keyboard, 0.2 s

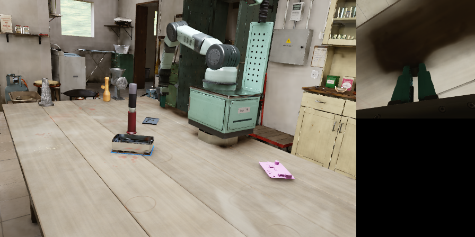R -75 391 1723, 0 100 0, 32 0 -95, 14. Camera 420, 2 27 96, 100 -8 0

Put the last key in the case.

> r38 s2 x4
